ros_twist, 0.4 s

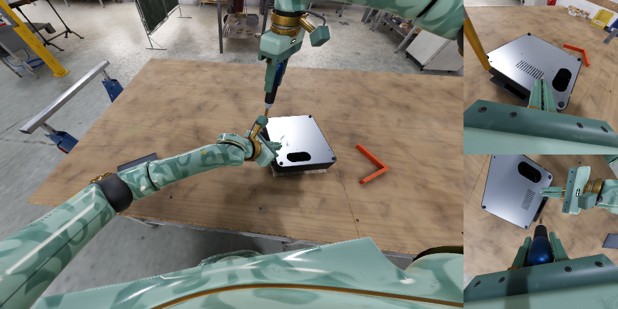R 547 -186 284, -1 -1 -100, -61 79 0, 35. L 458 -211 110, 31 -82 -49, -93 -36 0, 2. Base. Head -9 56. Camera 167 -11 529, 55 -8 -83, -15 -99 0

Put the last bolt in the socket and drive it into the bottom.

right_twist: {linear: {x: -0.071, y: 0.055, z: -0.020}, angular: {x: 0.00, y: 0.00, z: 0.00}}
right_gripper: {position: 0.000}
left_twist: {linear: {x: 0.060, y: 0.132, z: -0.045}, angular: {x: -0.41, y: -0.22, z: 0.40}}
left_gripper: {position: 0.000}
cmd_vel: {linear: {x: 0.000, y: 0.000}, angular: {z: 0.000}}
head: {pan: 0.00, tilt: 0.00}
